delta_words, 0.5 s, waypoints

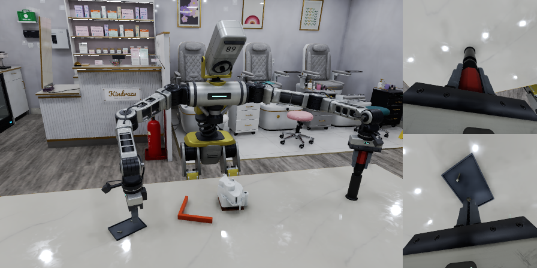R -229 606 770, 0 100 1, -38 -1 92, 3. L 671 482 979, 0 100 0, -95 0 32, 33. Base. Camera 645, 1 34 94, 100 -1 0

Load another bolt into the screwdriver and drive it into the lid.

R right 29 up 18 away 18 ccw 23 tipright 6 close 3 L left 1 up 88 tipaway 0 close 10 B500500500
